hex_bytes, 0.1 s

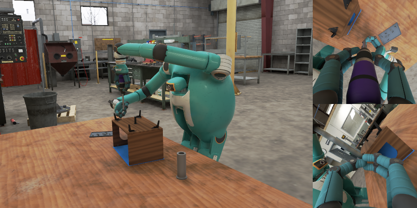R -204 380 1670, 37 0 -93, -57 79 -23, 0, tips 0 -4 129, 12 3 131, -12 3 130. L -209 245 1672, 1 100 2, -83 0 55, 21, tips 0 20 144, 12 -19 146, -12 -18 146. Base. Camera 1319, -1 20 98, 100 3 0

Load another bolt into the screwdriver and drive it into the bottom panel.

800800800800800800FFF8008008008008008008008008007FF8017F4800800800F25800800800800800800800800800800800800
